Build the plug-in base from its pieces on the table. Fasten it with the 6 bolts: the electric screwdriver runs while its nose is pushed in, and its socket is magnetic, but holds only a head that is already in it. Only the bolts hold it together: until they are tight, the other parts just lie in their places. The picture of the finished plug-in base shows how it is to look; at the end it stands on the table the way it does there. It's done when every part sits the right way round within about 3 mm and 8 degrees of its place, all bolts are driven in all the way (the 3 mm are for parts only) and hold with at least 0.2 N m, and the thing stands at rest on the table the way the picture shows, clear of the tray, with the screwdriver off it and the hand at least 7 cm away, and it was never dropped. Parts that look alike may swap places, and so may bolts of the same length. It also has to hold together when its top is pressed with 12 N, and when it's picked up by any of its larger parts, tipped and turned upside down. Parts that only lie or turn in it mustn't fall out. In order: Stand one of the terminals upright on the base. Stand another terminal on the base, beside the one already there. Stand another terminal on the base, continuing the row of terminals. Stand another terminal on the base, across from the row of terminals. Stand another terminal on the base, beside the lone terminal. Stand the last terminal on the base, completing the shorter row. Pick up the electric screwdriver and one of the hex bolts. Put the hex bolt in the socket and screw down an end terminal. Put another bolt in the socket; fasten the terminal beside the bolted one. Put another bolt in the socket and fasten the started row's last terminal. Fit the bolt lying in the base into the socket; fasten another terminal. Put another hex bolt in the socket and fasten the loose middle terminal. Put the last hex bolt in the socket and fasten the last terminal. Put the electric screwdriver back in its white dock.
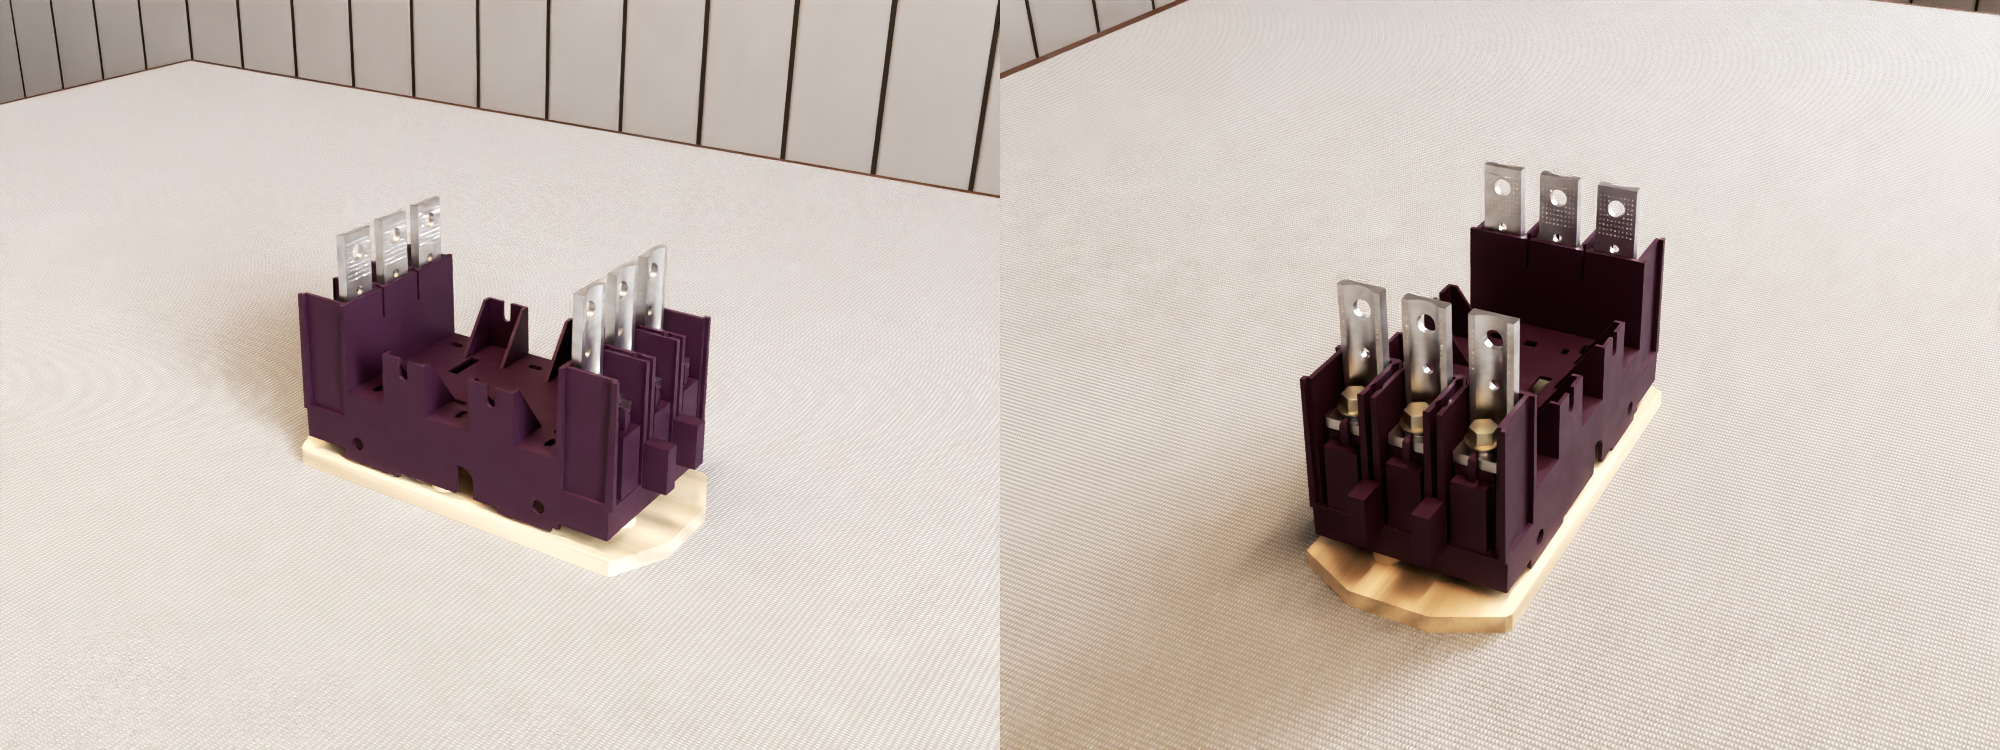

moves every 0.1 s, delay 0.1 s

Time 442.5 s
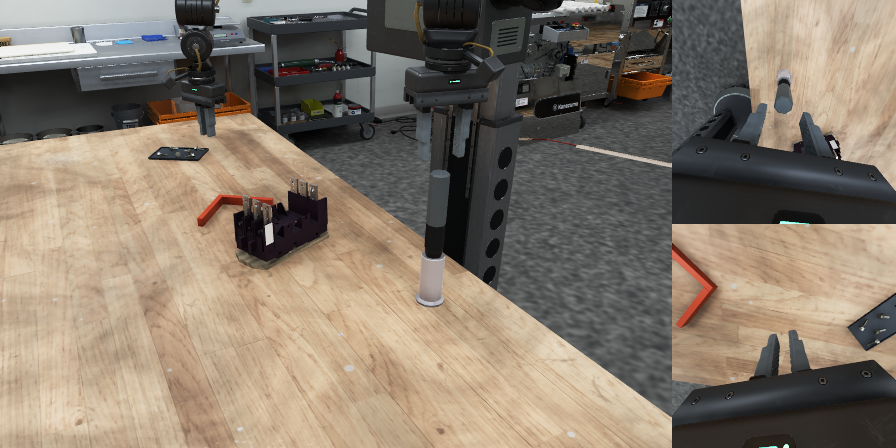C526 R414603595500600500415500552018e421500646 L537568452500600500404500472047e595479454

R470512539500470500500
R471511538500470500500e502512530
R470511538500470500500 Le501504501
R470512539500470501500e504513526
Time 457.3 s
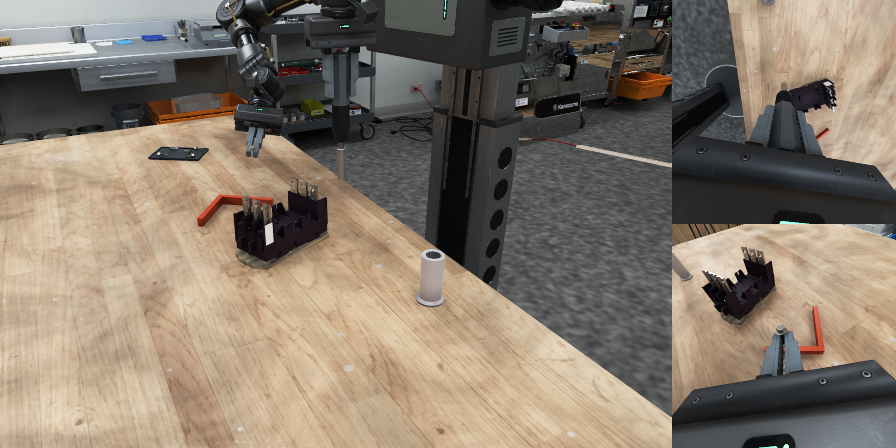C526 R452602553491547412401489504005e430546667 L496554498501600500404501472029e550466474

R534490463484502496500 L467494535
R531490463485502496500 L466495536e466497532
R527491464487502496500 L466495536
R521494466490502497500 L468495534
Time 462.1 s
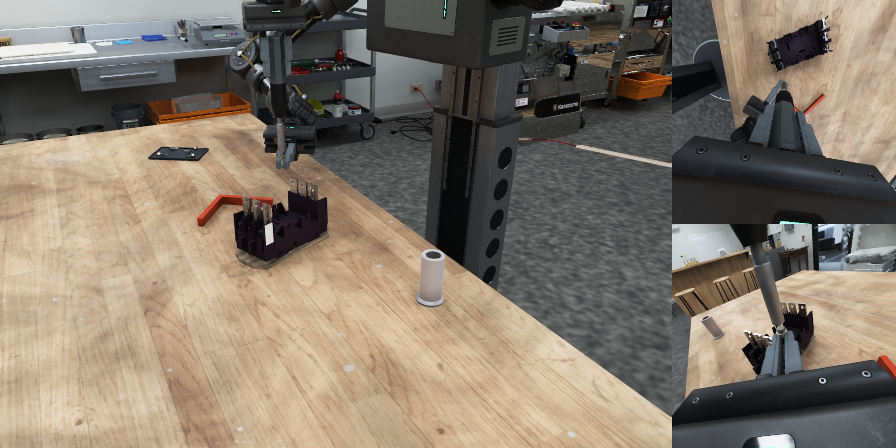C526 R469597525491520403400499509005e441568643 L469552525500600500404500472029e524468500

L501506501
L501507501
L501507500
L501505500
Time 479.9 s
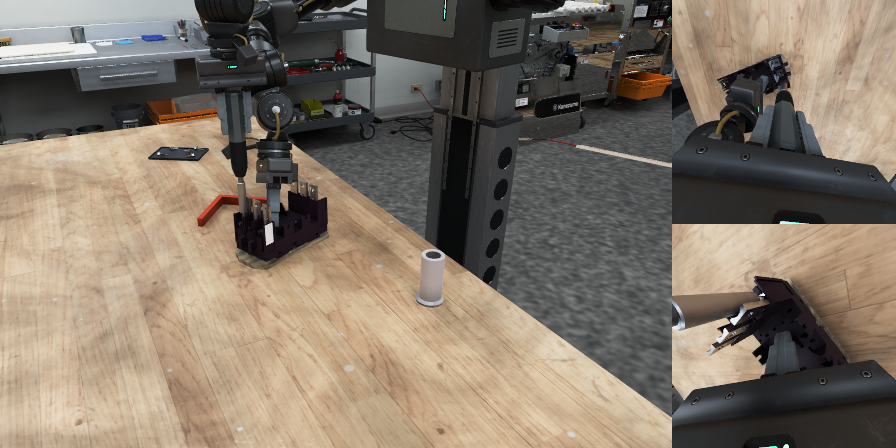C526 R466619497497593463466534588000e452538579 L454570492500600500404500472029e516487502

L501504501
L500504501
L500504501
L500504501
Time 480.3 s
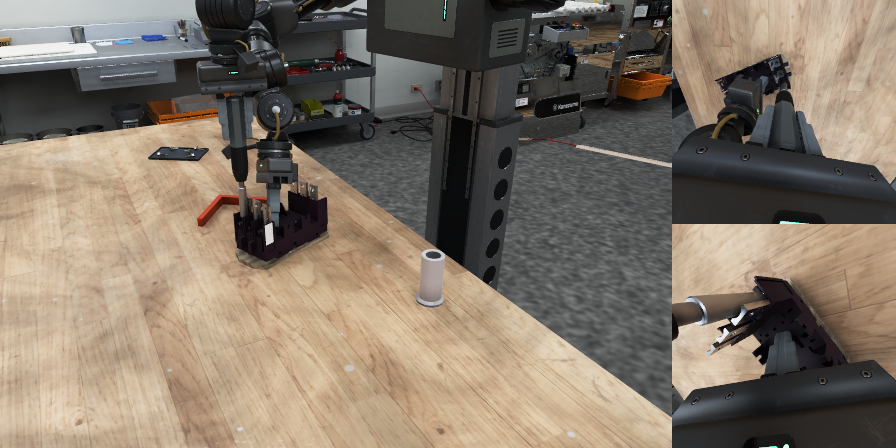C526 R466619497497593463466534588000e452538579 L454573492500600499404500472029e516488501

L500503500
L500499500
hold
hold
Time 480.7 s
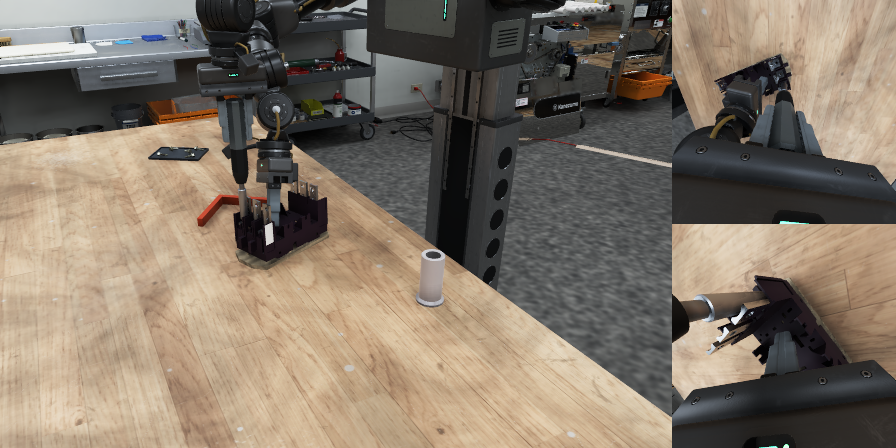C526 R466619497497593463466534588000e452538579 L454573492500600499404500472029e515488502

hold
L501499501
hold
hold
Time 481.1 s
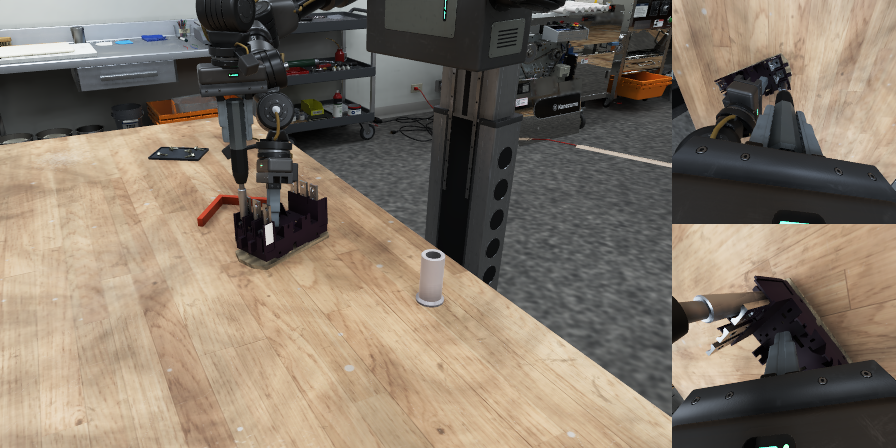C526 R467619497497593463466534588000e452538579 L454573492500600499404500472029e516488501

hold
R500502500 L500501501
R500504500 L500503501
R500507501 L500505501
R500508501 L500506500
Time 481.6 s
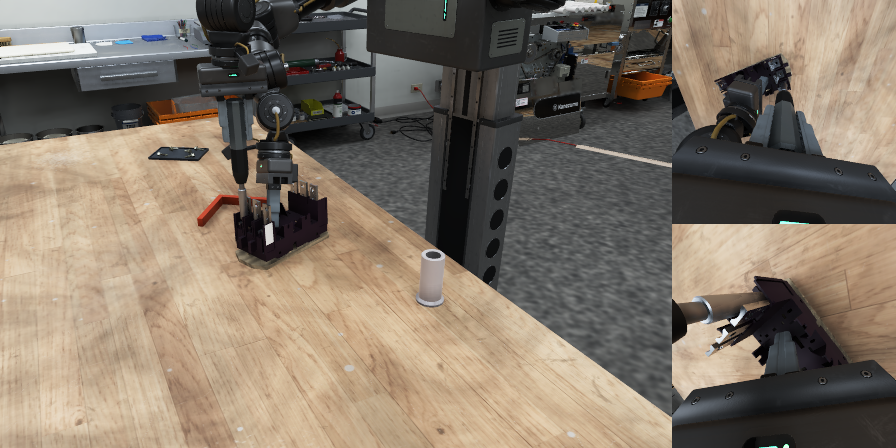C526 R466619497497593462466534587000e452538579 L454573492500600499404499472029e515489501

hold
R500508501 L500506499
L500507500
R500509501
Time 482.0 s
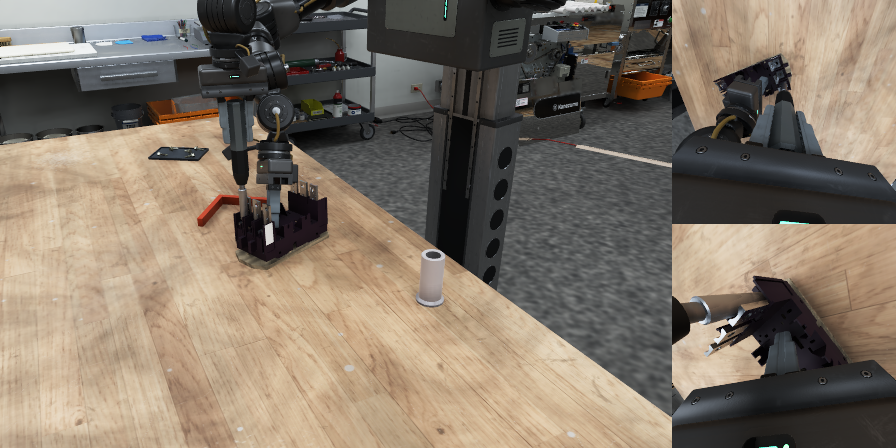C526 R466620497497592462466535587000e452538579 L454574492500600499404499471029e516489501

L499506500
L499507499
hold
L500507500
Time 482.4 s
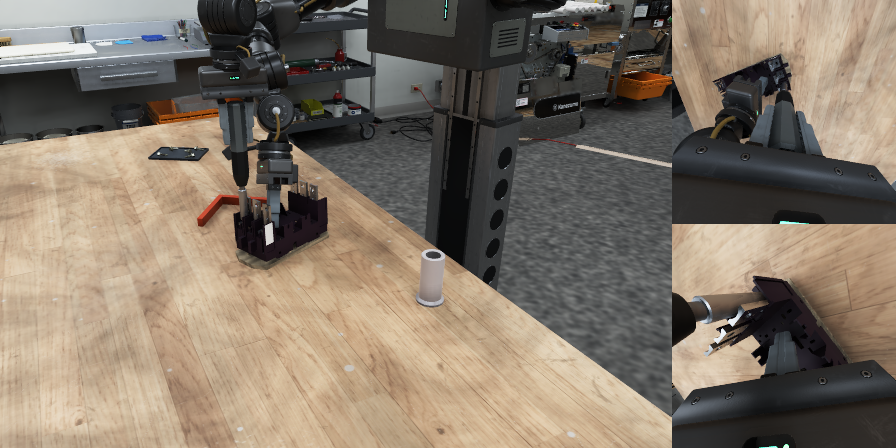C526 R466620497497592462466535587000e452538579 L454575492500600499404499471029e515490501

hold
L499507500
L499507499
L499508500
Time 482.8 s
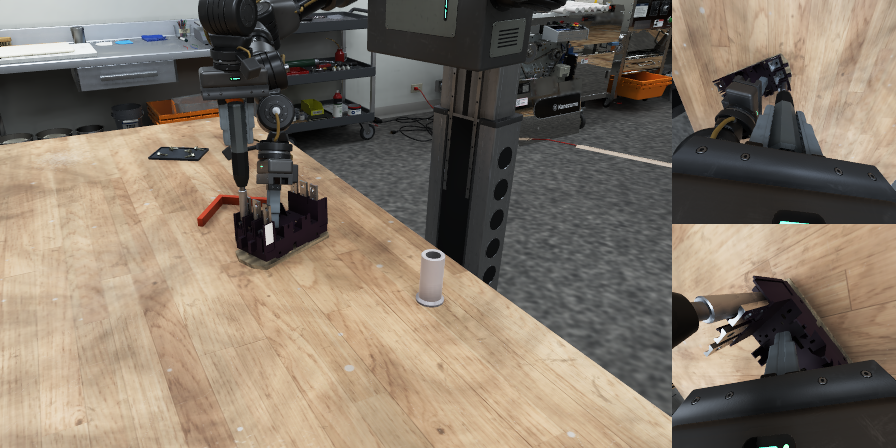C526 R466620497497592462466535587000e452538579 L454575492500600499404499471029e515490501

hold
hold
hold
hold
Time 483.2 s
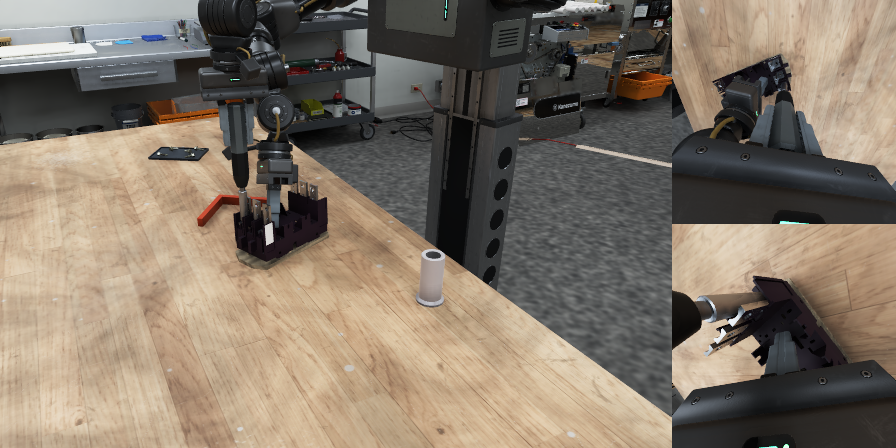C526 R466620497497592462466535587000e452538579 L454575492500600499404499471029e515490501

L500508500
hold
hold
hold
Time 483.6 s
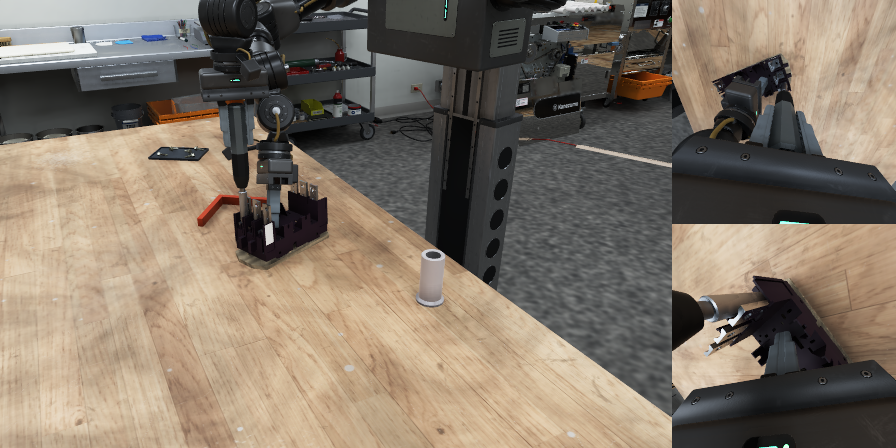C526 R466620497497592462466535587000e452538579 L454576492499600499404499471029e515490501

L499507500
L499508500
hold
hold
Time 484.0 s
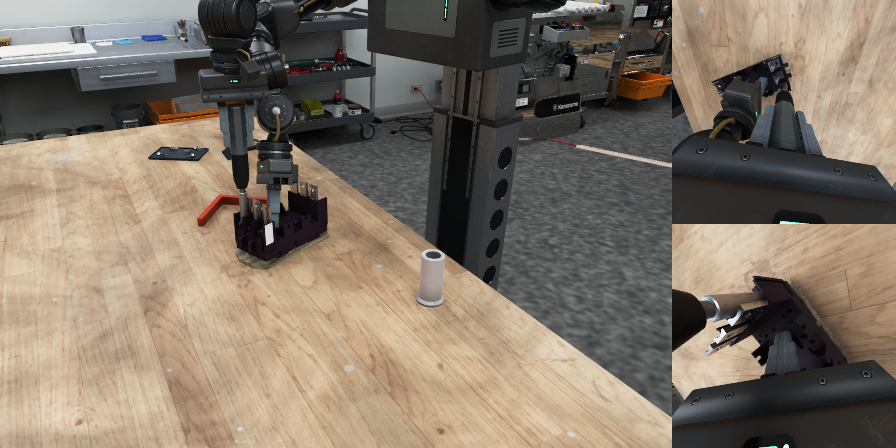C526 R466620497497592462466535587000e452538579 L454576492499600499404499471029e515490501

hold
hold
hold
hold
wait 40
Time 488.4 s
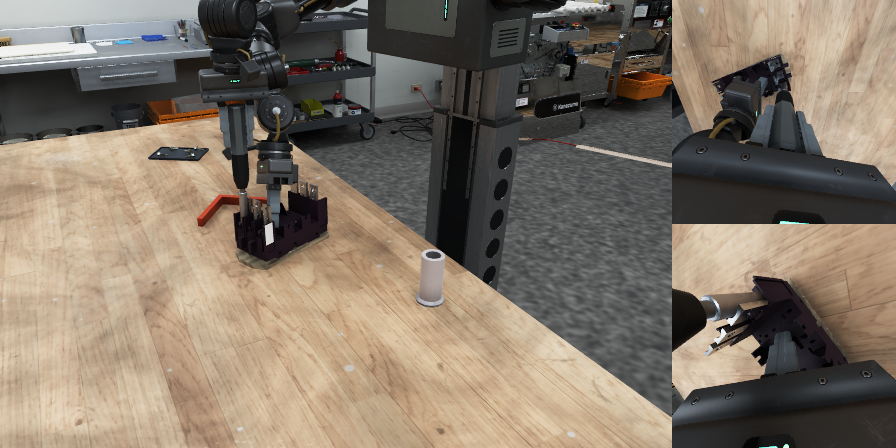C526 R466620497497592462466535587000e452538579 L454576492500600499404499471029e515490501

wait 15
R500509500
hold
hold
hold
hold
hold
L500506499
L500504499
L499500499
L499494499
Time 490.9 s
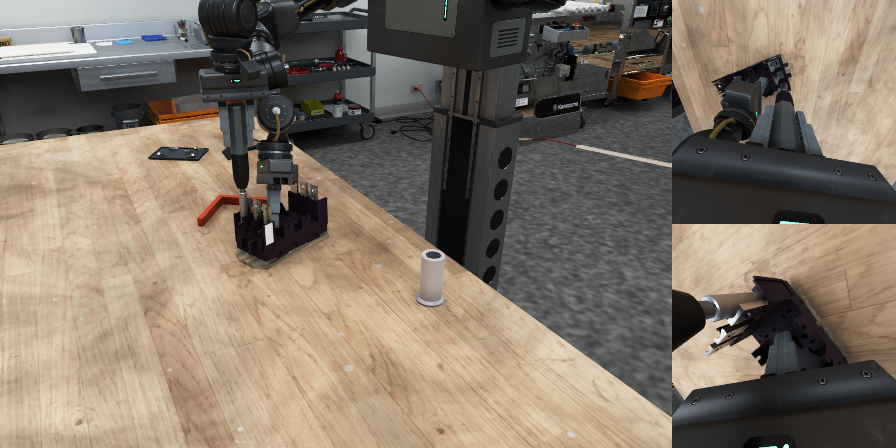C526 R466620497497592462466535587000e452538579 L454575492500600499404499471029e515490501

L499492499
L499491499
R500508501 L499491499
R500504502 L499493498
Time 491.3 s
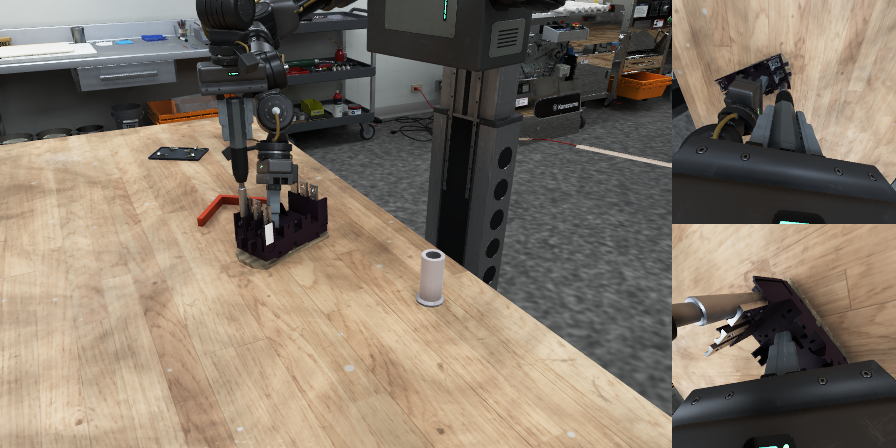C526 R466620497497592462466535587000e452538579 L454572492500600500404500472029e515488502

R501498504 L498491498
R501490507 L498485498
R501482509 L499479500
R500476509 L500476500
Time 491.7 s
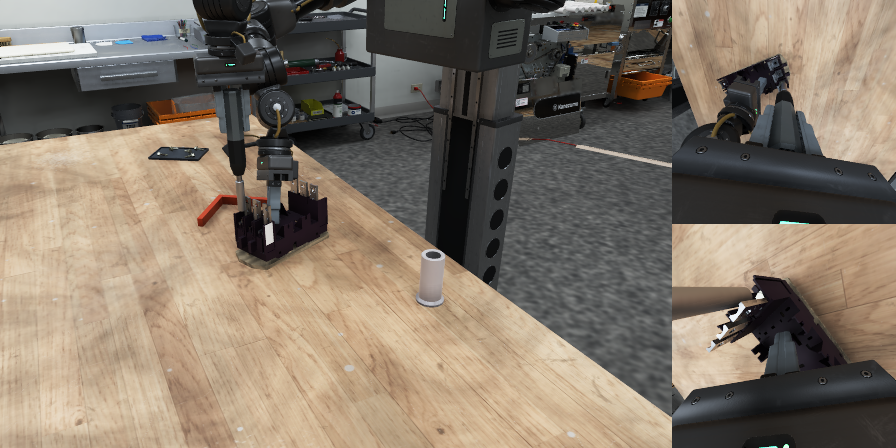C526 R467616499497593463466534587000e450536581 L453566491500600500404500471029e516485503

R499479511 L500477500
R495485513 L500481500
R489492517 L502486505
R484497523501500500500 L505490513
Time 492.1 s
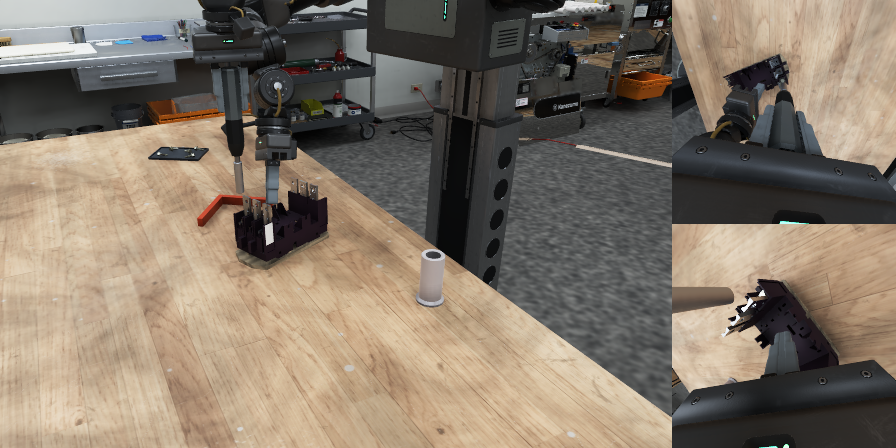C526 R464609504497593463466534588000e444533586 L453558492500600500404500472029e516480505

R480500529 L509493522
R476502535501500499500 L513493529
R472503540 L517492535
R471503542501501500500 L519492540
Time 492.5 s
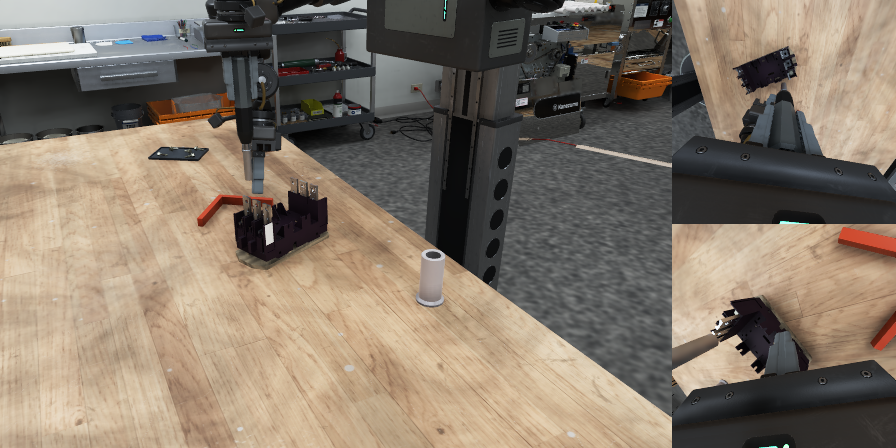C526 R454609519498593464466533588000e435533600 L458556503500600499404499471029e521475501

R471503542501501500500 L519491541e510483498
R472503541502500500500 L519491541
R472503542502500499514e484495540 L518492539e505486504
R472503541501500499506 L515493532e503486506
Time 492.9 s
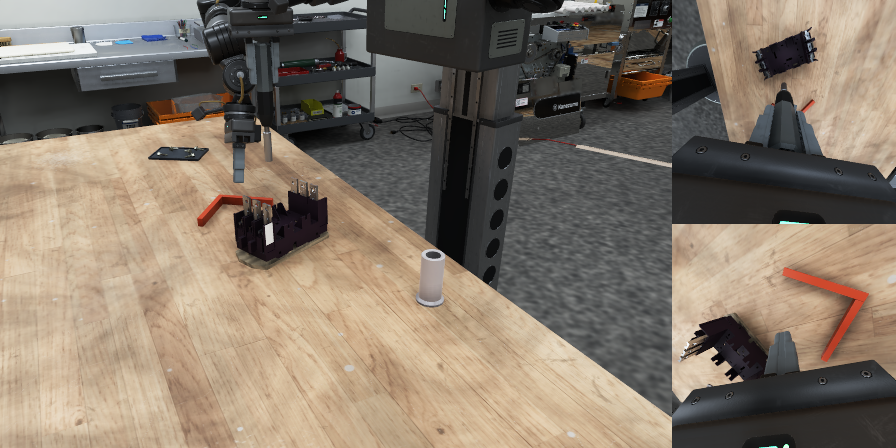C526 R442610536497594466467532589000e427532617 L466553520500600499404499472029e524469501

R471502541501501500507 L511494524
R471502542 L507496516e502493505
R471502541501500500500 L505498509
R471501541502500499500
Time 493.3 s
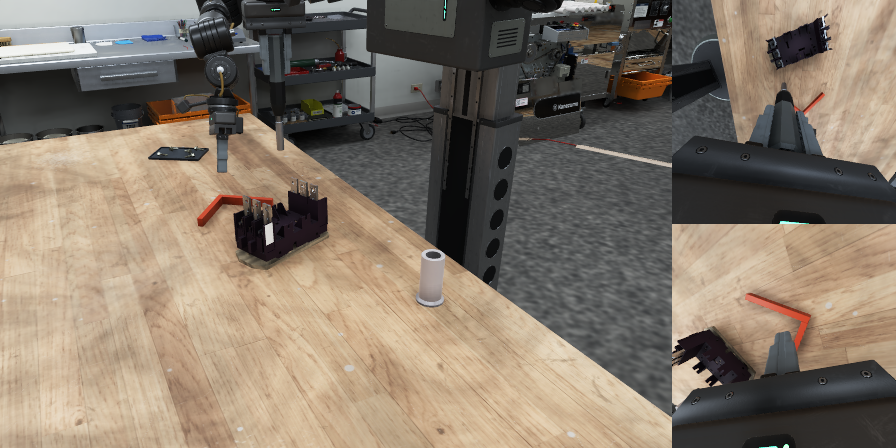C526 R429611554497594467468531589004e423531635 L469551527500600499404500472029e525465503

R471501541502501499504
R471503541503501500500
R472505541504501499500
R472504541504502499500
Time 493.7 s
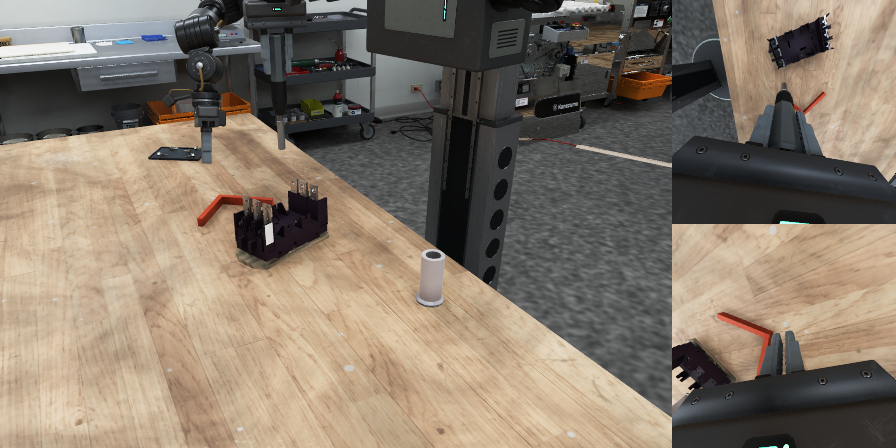C526 R417612572498596471469527591006e422529650 L470551527500600500404500472029e525465503

R471502541505502499503
R471501541506502499500e501490520
R471501541506502499500
R473502542506502500500
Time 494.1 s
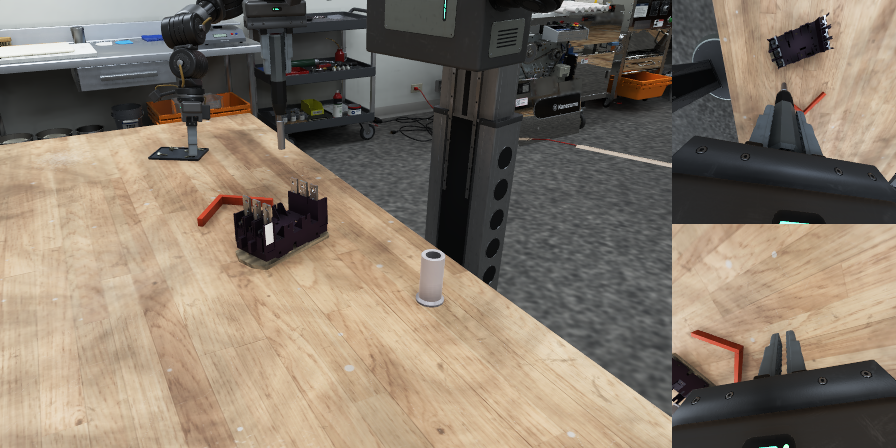C526 R405613589499598478472521594008e422526659 L469551527500600500404500472029e525465503

R473502542506503500500
R472501542506503499500
R471501542506502499503
R472503543506502500500
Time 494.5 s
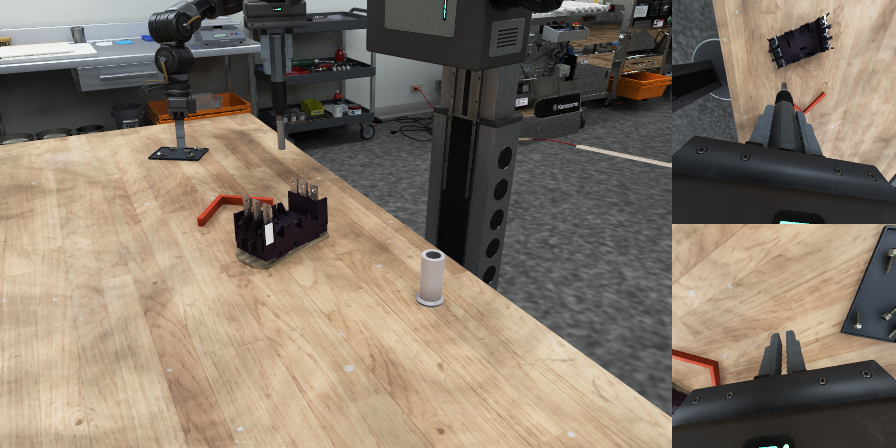C526 R393614607500599486476513596008e423524665 L469551527500600499404500472029e525465503

R472504543506502500504
R472504543506503500500
R473505540506503500500
R476508535505502500500
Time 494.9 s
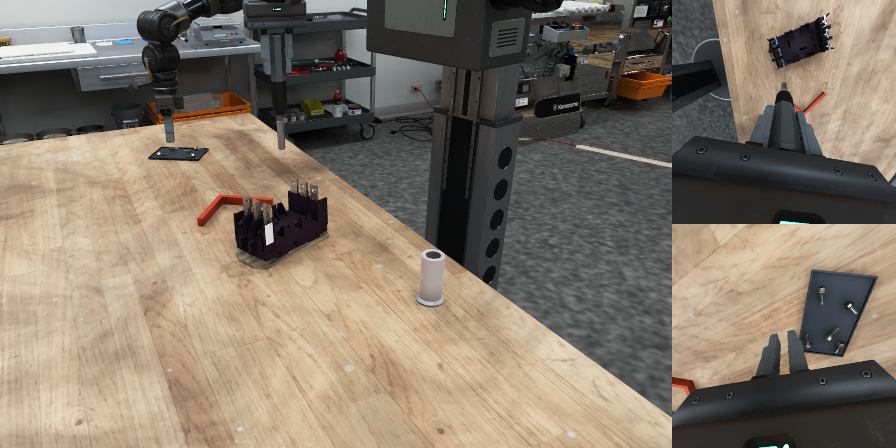C526 R381616625500600495479505598012e423523666 L469551527500600499404500472029e525465503

R481511529504501500500
R486512522503501500500
R490510515503501500500
R494509508
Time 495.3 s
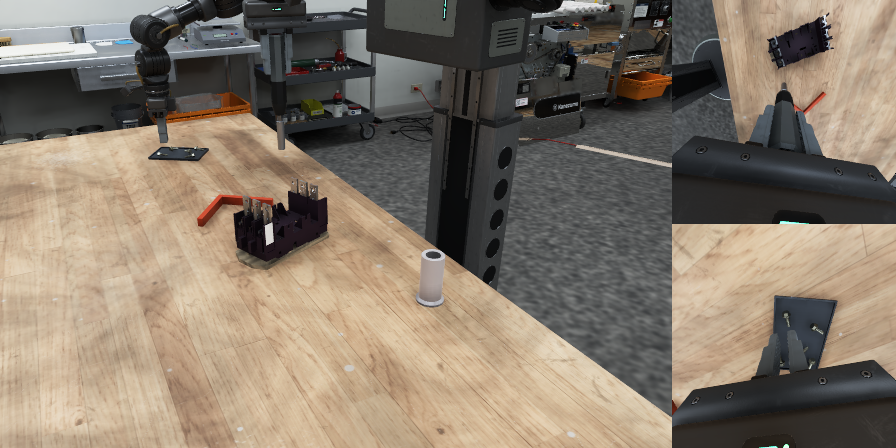C526 R374621635501600499481501598012e423526662 L469551527500600499404500472029e525465503

R498506503
R500503501
hold
hold
hold
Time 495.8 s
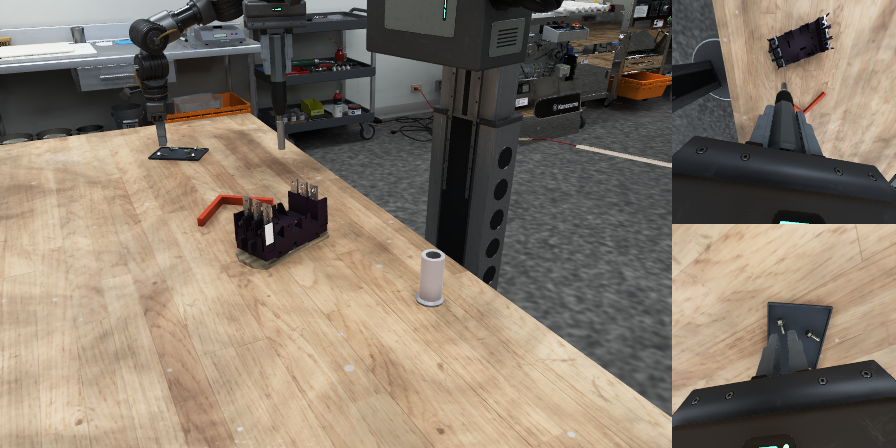C526 R374623636500600500481500598012e423527660 L469551527500600500404500472029e525465503

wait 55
R501501500
R501503499
R501506498
R501509498
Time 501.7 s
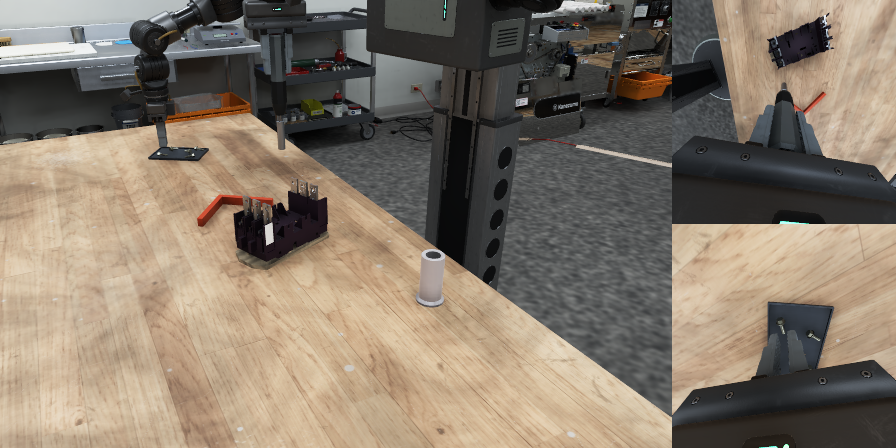C526 R374624635500600500481500598012e423528660 L469551527500600499404500472029e525465503

R501511499
R500511500
R500510501
R501508500
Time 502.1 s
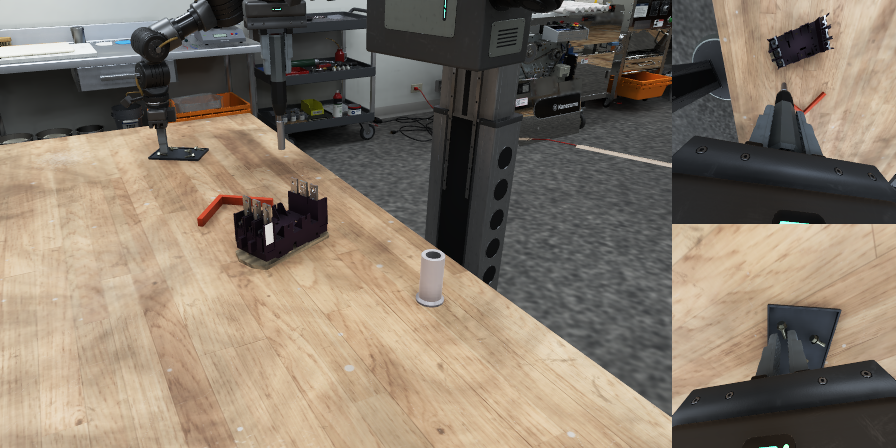C526 R374629635500600500481500598012e423531658 L469551527500600500404500472029e525465503

R501506500
R500503499
R500501499
R501500500
